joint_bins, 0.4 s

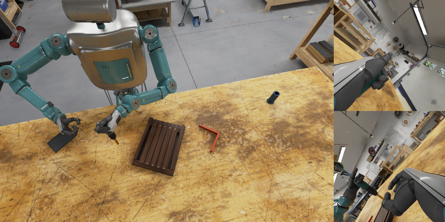R joints 66 70 -93 111 -113 -30 -87, 495 -173 204, 11 99 9, 99 -10 -5, 3, tips 18 34 107, 19 60 108, 6 44 74. L joints 51 15 -45 102 16 -26 113, 592 -67 325, 18 -98 6, -98 -18 -5, 0, tips 65 -95 80, 22 -32 65, 5 -29 64. Torso joints 255. Base. Camera 965 223 961, -54 6 -84, 14 99 -3

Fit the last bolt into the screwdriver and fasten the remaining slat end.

143 142 132 136 114 135 147 10 128 128 128 128 128 128 128 128 128 112 120 157 106 93 134 132 0 128 128 128 128 128 128 128 128 128 128 128 128 128
